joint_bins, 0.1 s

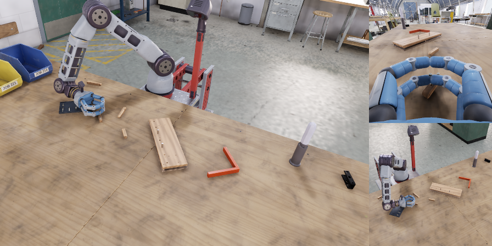R joints 36 44 112 63 94 -69, 777 -57 49, 17 98 -12, 99 -17 0, 0, tips 18 -7 130, 18 6 130, -18 6 130, -18 -7 130. Torso joints 213. Base. Camera 1561 660 764, -75 -29 -59, -42 90 9

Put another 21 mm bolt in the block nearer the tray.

128 129 128 128 129 125 0 128 128 128 128 128 128 128 128 128 128 128 128 128 128 128 128
